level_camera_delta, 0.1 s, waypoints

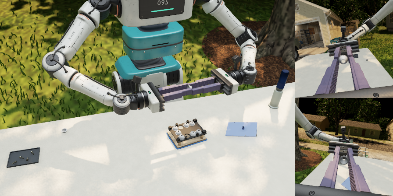R 149 603 864, 94 -1 35, 35 0 -94, 24. L 172 608 873, -94 2 -35, -35 2 94, 29. Base. Camera 831, 0 60 80, 100 0 0

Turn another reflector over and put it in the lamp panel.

R500500500500500501497 L500500500500500500498 B500500500
